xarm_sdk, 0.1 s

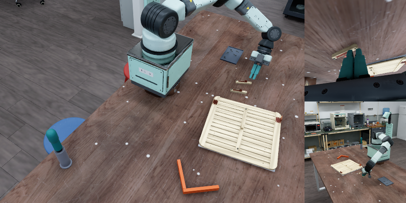R 390 268 40, 1 -58 -82, 100 -2 3, 6. Camera 485 -837 903, -37 57 -73, 84 54 0
arm.set_servo_cartesian([389.8, 268.1, 40.0, 178.1, 35.4, 87.9])
arm.set_gripper_position(56)

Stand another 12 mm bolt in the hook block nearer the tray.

arm.set_servo_cartesian([390.8, 267.8, 33.2, 177.6, 35.3, 87.8])
arm.set_gripper_position(40)
